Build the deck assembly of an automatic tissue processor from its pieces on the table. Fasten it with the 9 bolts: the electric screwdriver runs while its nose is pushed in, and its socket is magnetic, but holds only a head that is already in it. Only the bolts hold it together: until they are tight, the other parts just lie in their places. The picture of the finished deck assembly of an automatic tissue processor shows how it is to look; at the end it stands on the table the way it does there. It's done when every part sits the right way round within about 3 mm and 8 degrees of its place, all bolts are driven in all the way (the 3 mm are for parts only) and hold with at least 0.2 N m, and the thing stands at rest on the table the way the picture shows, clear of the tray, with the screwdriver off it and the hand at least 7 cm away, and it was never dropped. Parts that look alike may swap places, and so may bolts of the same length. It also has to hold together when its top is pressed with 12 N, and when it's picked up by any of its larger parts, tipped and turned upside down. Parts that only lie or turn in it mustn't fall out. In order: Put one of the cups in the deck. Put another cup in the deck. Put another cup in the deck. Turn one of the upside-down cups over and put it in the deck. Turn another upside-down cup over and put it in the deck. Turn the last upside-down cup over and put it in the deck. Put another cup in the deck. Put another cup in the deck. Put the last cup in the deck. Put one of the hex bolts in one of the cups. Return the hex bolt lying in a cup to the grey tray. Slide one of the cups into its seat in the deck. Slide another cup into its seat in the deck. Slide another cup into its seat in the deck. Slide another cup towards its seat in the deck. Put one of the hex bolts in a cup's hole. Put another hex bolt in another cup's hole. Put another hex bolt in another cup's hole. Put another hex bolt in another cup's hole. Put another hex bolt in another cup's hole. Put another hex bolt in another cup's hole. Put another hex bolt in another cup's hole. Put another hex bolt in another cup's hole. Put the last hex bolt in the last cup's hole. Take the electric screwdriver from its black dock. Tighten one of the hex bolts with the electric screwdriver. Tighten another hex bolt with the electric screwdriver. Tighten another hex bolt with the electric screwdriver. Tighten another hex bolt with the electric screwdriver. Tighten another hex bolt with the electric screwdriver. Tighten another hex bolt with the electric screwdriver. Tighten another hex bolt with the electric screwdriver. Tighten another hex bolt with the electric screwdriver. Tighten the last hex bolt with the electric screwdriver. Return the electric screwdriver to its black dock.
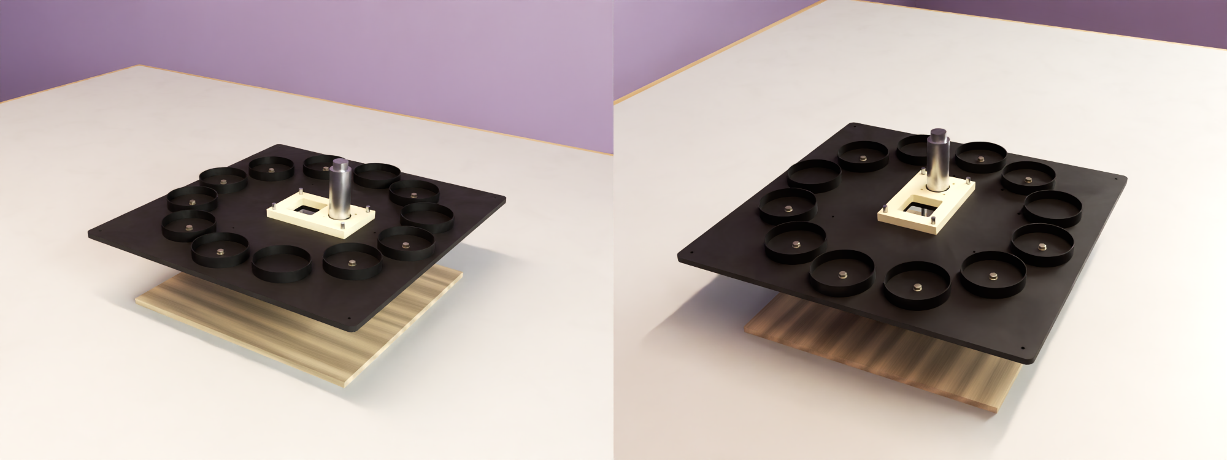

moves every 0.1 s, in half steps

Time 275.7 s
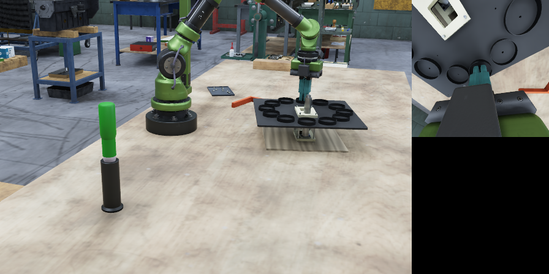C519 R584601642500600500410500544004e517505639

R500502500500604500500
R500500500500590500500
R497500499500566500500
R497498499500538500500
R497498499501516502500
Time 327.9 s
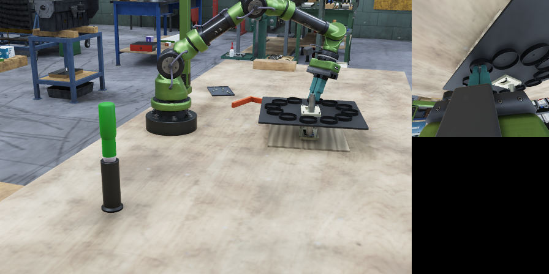C519 R592601642471593476562499421006e537524636

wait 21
R499500498
R499498498
R500492500
R500488500
R498484505500496500500
R494482515500488500500
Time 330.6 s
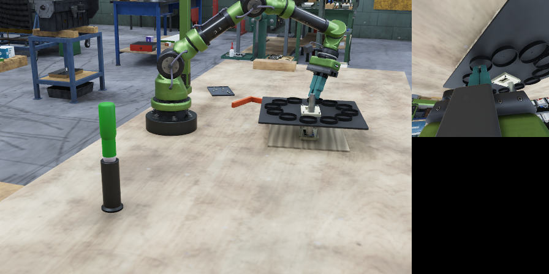C519 R591599642471593476563499422006e536523636

R488486534500476500500
R480492551500460500500
R469496570500446500500
R459500584500434500500
R457504591500428500500e471474527
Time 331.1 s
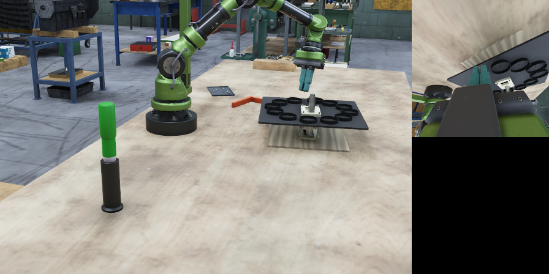C519 R584597657484593466589499455006e529516642

R458506593501428502500
R455508590501430502500
R450510589500430500500
R450510587502430499500
R450510587502430499500
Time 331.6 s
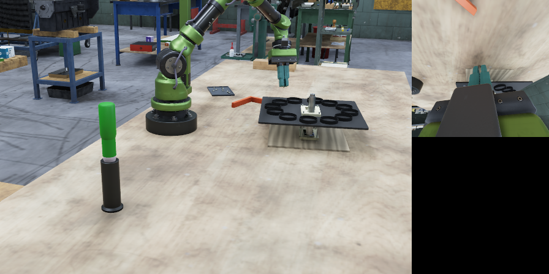C519 R572599682508593464598500522006e522511650

R448514588500432500500
R445514587500432500500
R444514585500430500500
R444516583502430499500
R443518581502432499500
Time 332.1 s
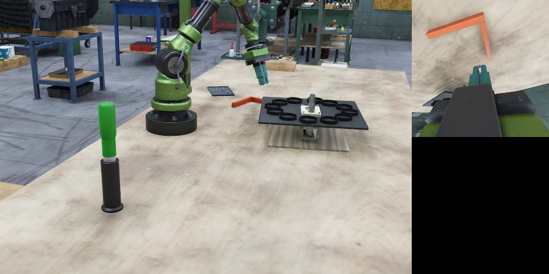C519 R557603706530593477562500578006e517510657

R443516579500432500500e496506520
R443518579501432502500
R441522581501432502500
R439524580500432500500
R437526575502432499500
